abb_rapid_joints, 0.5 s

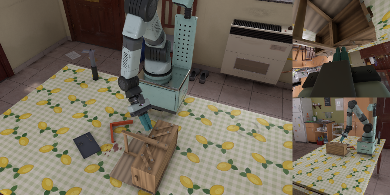R joints -7 30 -13 144 107 44 12, 355 73 951, 32 57 -76, -87 50 0, 6. Camera 1009 379 1735, -69 -33 -64, -42 91 -2
MoveAbsJ [-6.6,30.4,-12.5,144.4,107.3,44.5,11.7], vmax, fine, tool0;
g_MoveTo 6.2;

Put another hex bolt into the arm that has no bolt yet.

MoveAbsJ [-9.0,32.8,-10.9,142.6,111.9,43.8,10.8], vmax, fine, tool0;
g_MoveTo 0.1;
